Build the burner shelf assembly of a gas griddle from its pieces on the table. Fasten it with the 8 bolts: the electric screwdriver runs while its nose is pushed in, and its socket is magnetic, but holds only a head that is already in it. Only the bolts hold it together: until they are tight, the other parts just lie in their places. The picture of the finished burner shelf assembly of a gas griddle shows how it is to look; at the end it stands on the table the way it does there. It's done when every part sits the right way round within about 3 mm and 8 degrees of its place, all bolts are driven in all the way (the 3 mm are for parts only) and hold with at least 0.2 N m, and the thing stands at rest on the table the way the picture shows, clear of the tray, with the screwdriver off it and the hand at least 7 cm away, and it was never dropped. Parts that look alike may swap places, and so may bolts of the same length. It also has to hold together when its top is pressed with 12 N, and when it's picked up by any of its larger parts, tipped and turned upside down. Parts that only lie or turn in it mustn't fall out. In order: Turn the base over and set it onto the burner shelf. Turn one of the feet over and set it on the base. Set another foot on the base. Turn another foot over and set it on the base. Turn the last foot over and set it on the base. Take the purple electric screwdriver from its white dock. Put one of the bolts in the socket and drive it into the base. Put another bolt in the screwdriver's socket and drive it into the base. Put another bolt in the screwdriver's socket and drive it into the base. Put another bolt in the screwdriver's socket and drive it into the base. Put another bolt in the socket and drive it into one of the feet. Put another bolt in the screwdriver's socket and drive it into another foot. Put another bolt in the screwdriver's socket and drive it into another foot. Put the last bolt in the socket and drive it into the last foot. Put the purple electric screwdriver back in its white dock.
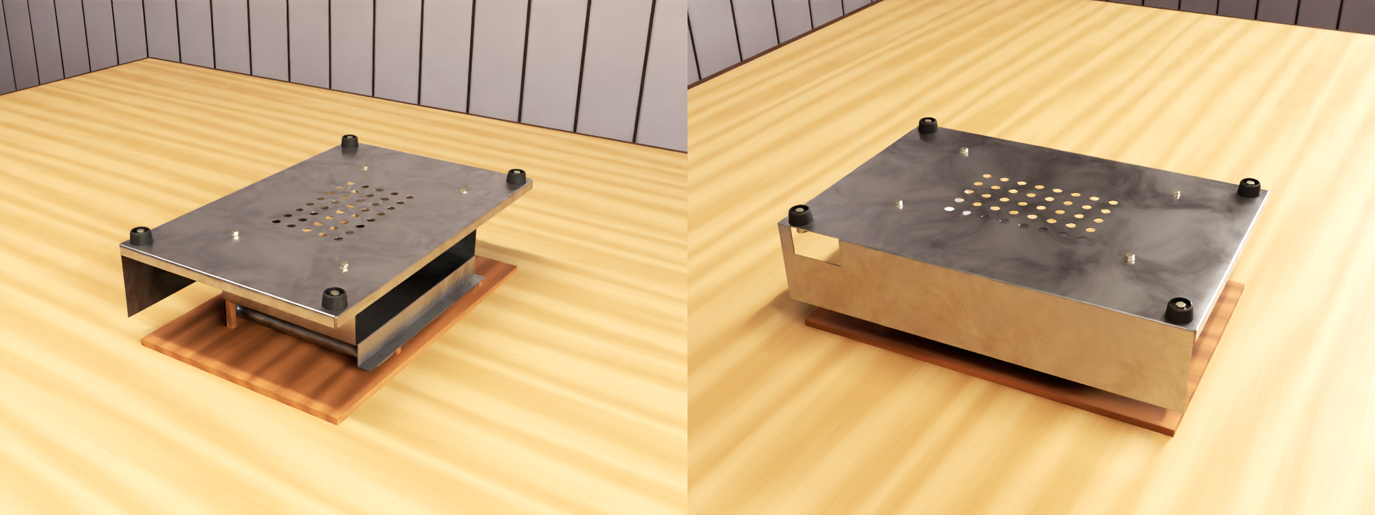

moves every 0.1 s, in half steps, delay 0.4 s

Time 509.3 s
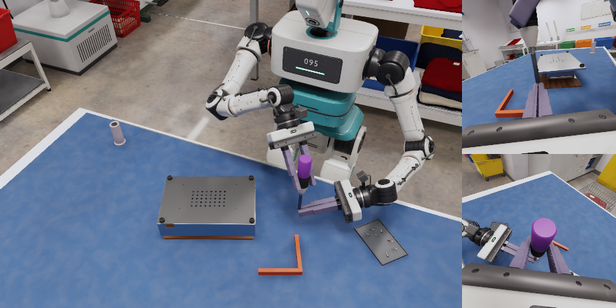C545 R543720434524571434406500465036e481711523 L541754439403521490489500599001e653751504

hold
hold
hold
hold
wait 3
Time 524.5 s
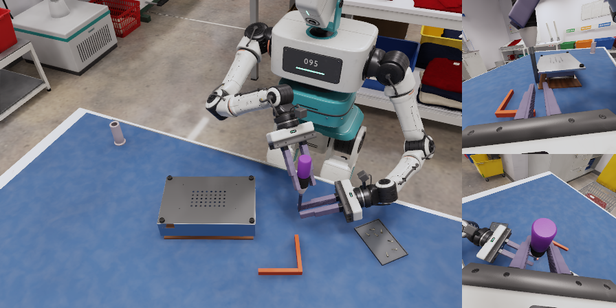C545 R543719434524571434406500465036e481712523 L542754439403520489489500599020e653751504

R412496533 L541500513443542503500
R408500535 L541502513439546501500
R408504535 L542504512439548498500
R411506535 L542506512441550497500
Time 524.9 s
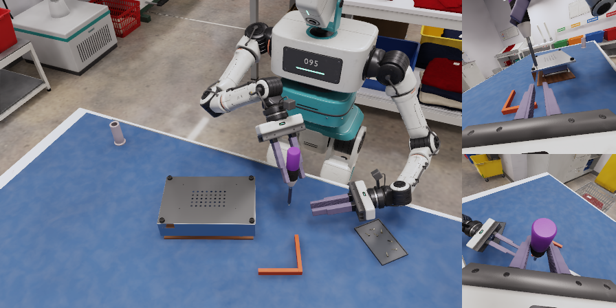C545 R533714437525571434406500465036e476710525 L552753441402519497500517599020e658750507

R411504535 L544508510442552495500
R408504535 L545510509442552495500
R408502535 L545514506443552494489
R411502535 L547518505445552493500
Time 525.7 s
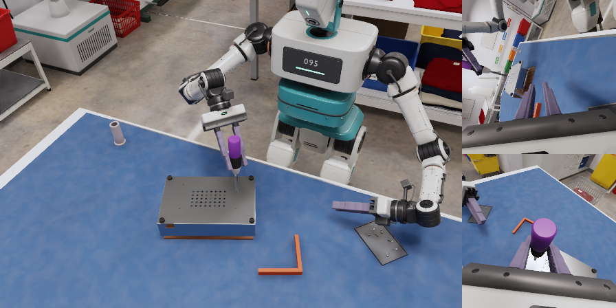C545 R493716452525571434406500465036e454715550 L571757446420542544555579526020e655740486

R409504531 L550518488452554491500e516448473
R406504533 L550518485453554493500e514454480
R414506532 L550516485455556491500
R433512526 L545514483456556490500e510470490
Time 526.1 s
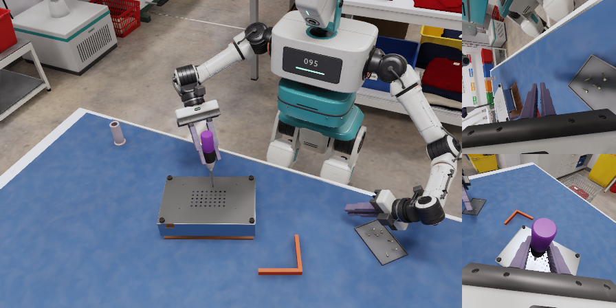C545 R473716459525571434406500465036e448714562 L583761445444565551559574470008e658728476

R456514515 L543514480459556493500e516468493
R479514507 L541512479460558494500
R494512503 L540508478463560494500
R501508501 L540504475465560496500
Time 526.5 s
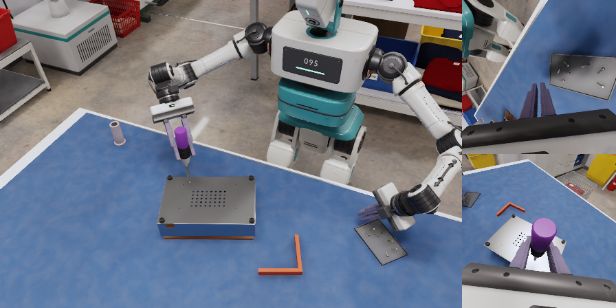C545 R453718466525571434406500465036e445713571 L594765442469585542541552424008e661718472

R501504501 L537502472469560497500
R500502503 L534502469472562500500
L528504472475558503500
L521512476480550503500
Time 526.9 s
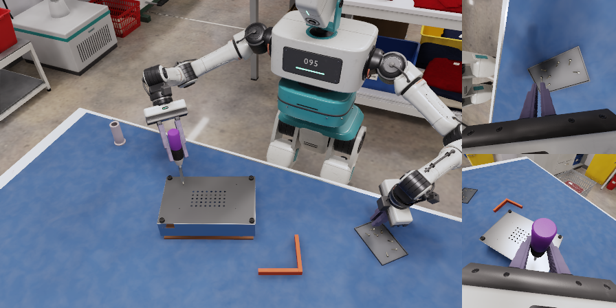C545 R449722467525571434406500465036e444714574 L602767437489597524502524403008e664713471

R500498500 L516520482489538503500
L509524492494520503500
L503520497
L501510499
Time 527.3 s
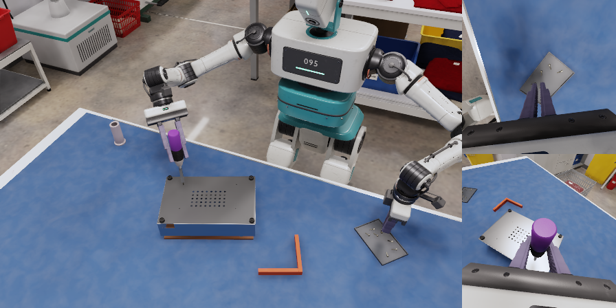C545 R449722467525571434406500465036e444714575 L610768431496600506459504409008e670709474

L500502500500500500500
hold
hold
hold
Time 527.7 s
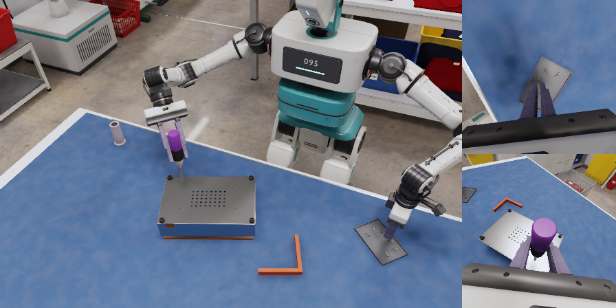C545 R449722467525571434406500465036e444714575 L611773429495600503447500415008e672708476

hold
hold
hold
hold
hold
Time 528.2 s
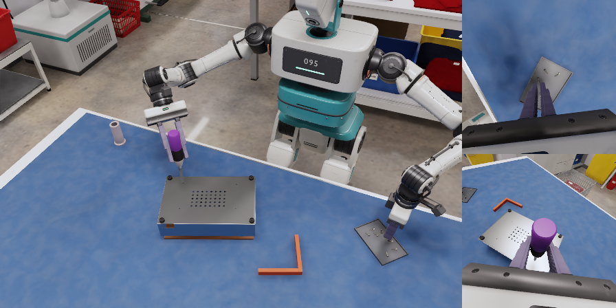C545 R449722467525571434406500465036e444714575 L611773429495600503447500415008e672709475

hold
hold
hold
hold
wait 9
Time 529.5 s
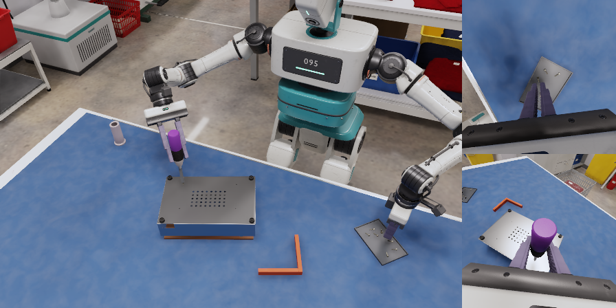C545 R449722467525571434406500465036e444714575 L611773429495600503447500415008e672709475

hold
hold
hold
hold
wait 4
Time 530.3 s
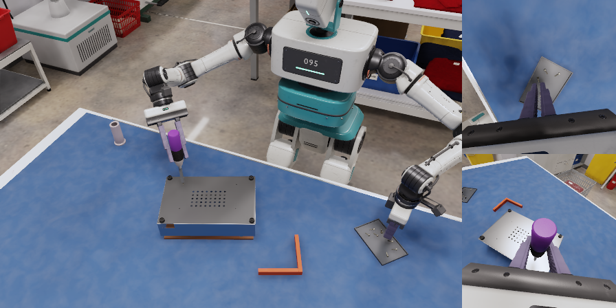C545 R449722467525571434406500465036e444714575 L611773429495600503447500415008e672709475

hold
hold
hold
hold
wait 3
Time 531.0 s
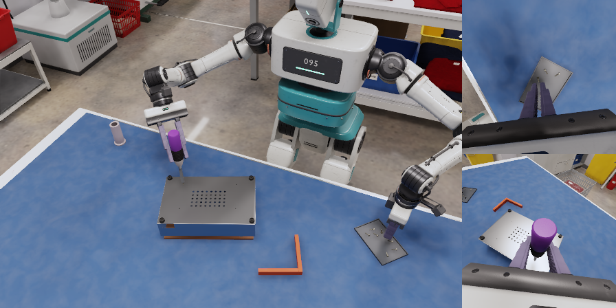C545 R449722467525571434406500465036e444714575 L611773429495600503447500415008e672709475

hold
hold
hold
hold
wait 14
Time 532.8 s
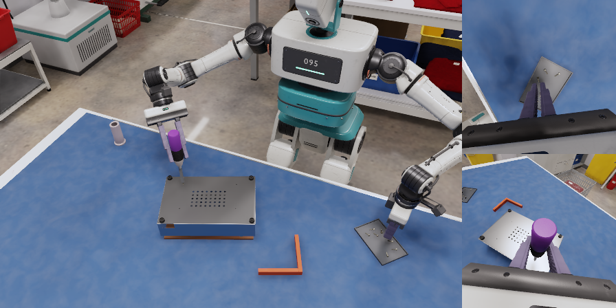C545 R449722467525571434406500465036e444714575 L611773429495600503447500415008e672709475

hold
hold
hold
hold
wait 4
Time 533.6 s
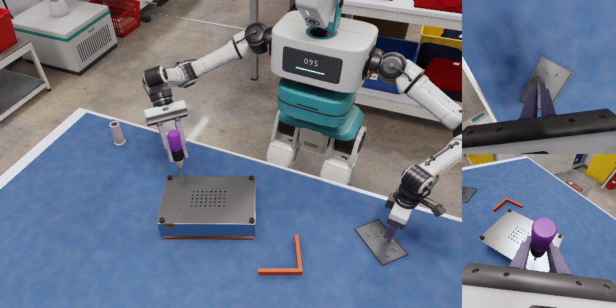C545 R449722467525571434406500465036e444714575 L611773429495600503447500415008e672709475

hold
hold
hold
hold
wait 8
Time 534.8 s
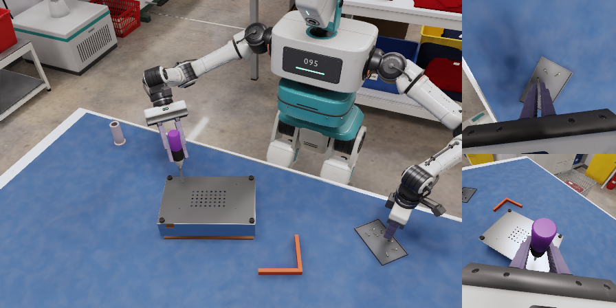C545 R449722467525571434406500465036e444714575 L611773429495600503447500415008e672709475

hold
hold
hold
hold
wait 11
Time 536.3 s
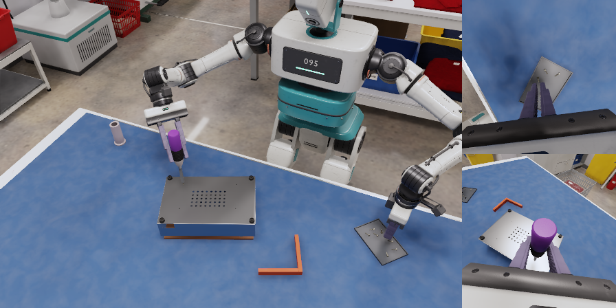C545 R449722467525571434406500465036e444714575 L611773429495600503447500415008e672709475

hold
hold
hold
hold
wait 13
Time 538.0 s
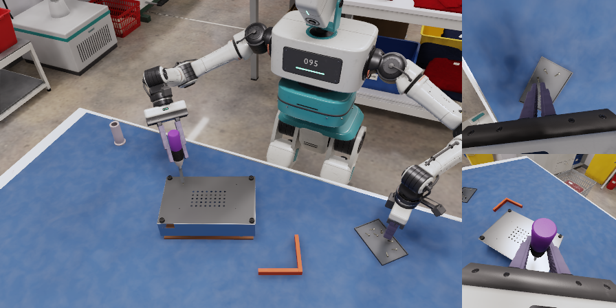C545 R449722467525571434406500465036e444714575 L611773429495600503447500415008e672709475

hold
hold
hold
hold
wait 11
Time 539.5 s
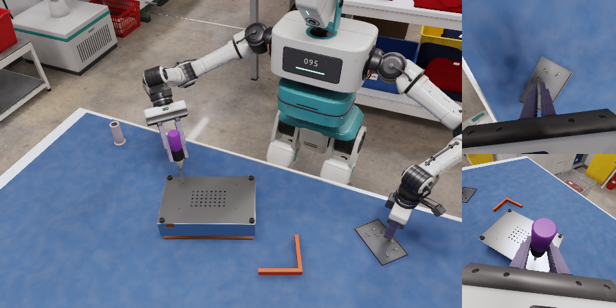C545 R449722467525571434406500465036e444714575 L611773429495600503447500415008e672709475

hold
hold
hold
hold
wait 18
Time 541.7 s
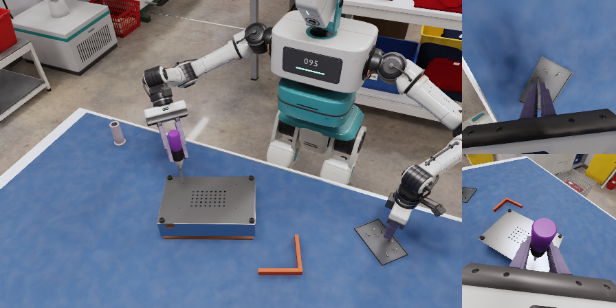C545 R449722467525571434406500465036e444714575 L611773429495600503447500415008e672709475

hold
hold
hold
hold
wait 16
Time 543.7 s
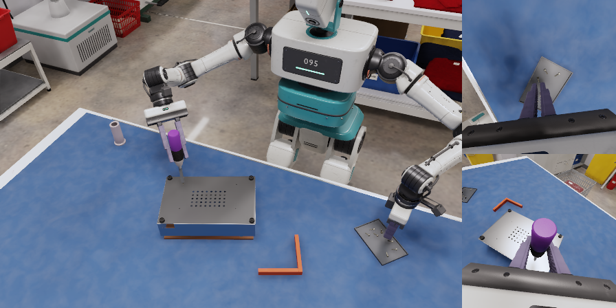C545 R449722467525571434406500465036e444714575 L611773429495600503447500415008e672709475

hold
hold
hold
hold
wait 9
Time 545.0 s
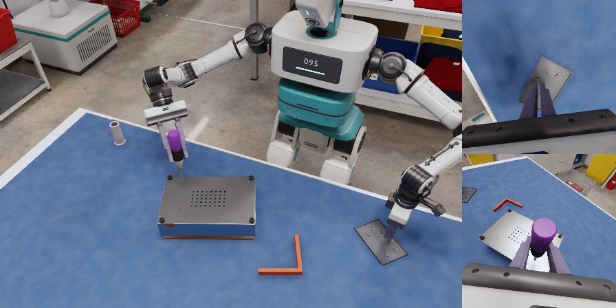C545 R449722467525571434406500465036e444714575 L611773429495600503447500415008e672709475

hold
hold
hold
hold
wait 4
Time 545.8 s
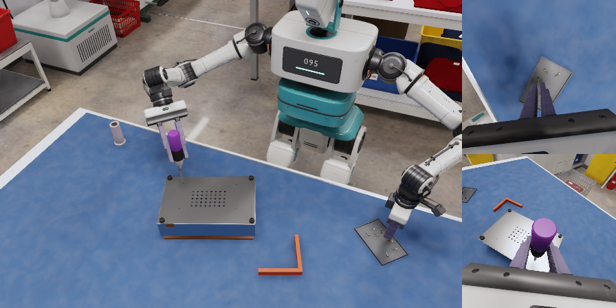C545 R449722467525571434406500465036e444714575 L611773429495600503447500415008e672709475

hold
hold
hold
hold
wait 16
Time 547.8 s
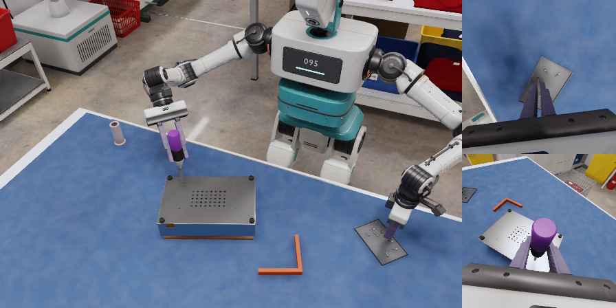C545 R449722467525571434406500465036e444714575 L611773429495600503447500415008e672709475

hold
hold
hold
hold
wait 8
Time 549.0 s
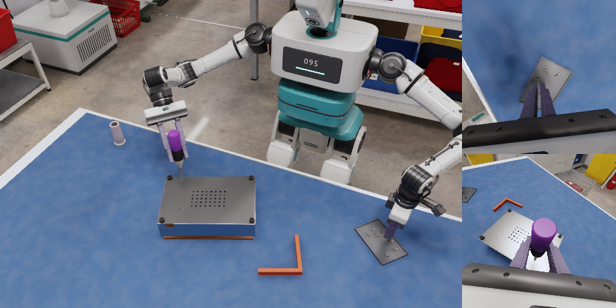C545 R449722467525571434406500465036e444714575 L611773429495600503447500415008e672709475

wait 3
R500498503
R500500503
R499500504
R500502503
R500502503
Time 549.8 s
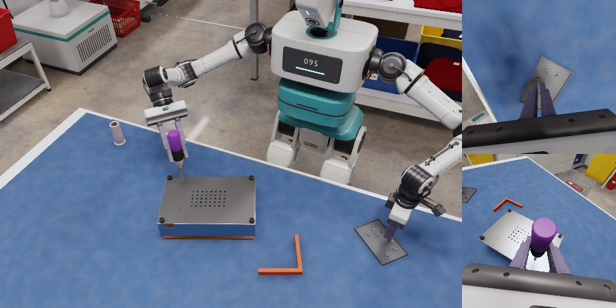C545 R449722467525571434406500465036e444714575 L611773429495600503447500415008e672709475

R501506501
R500506500
R500504500
hold
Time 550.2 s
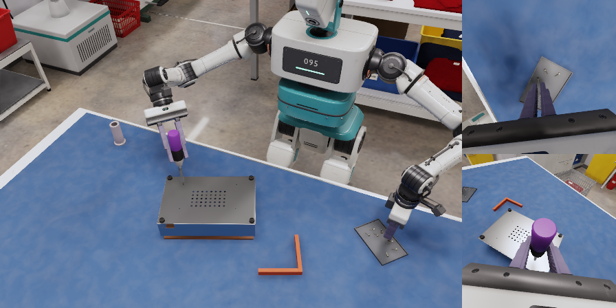C545 R449723468525571434406500465036e444714576 L611773429495600503447500415008e672709475

hold
hold
hold
hold
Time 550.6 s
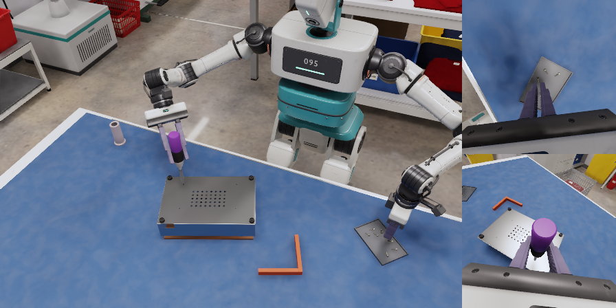C545 R449725468525571434406500465036e444715576 L611773429495600503447500415008e672709475

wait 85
L500506500500498500500
R499498501 L501516499500494500500
R499502501 L501522499500490500500
R499504501 L501522499500490500500
R500504500 L501520499500492500500
R500504500 L500516500
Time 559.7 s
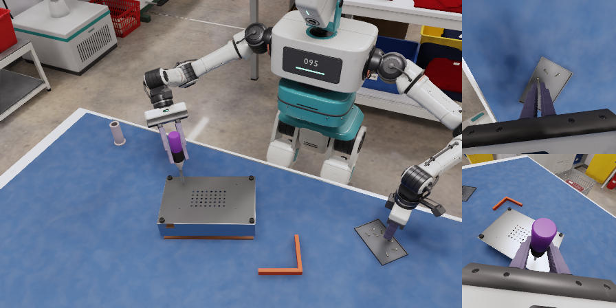C545 R449725468525571434406500465036e444715576 L611774429495600503448500415008e672709476

R500504500 L499510501
L499506501
hold
hold
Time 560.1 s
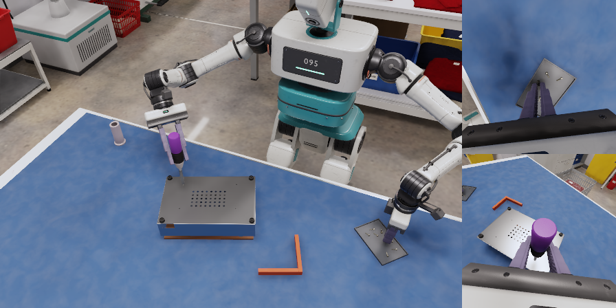C545 R449726468525571434406500465036e445715577 L611778428495600502454500411008e672710476

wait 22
L499504499500500500492
R499504501
R499506501
hold
hold
L500504500
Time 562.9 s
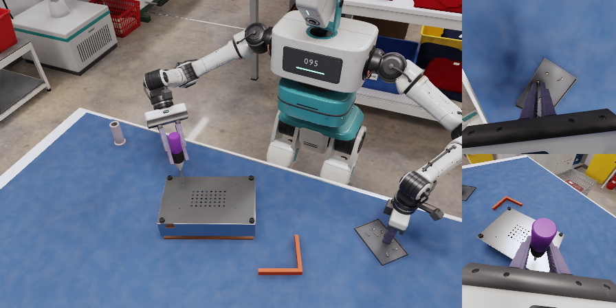C545 R449726468525571434406500465036e445715577 L611779428495600502454500411008e671711476

hold
hold
R500506500
R500508500
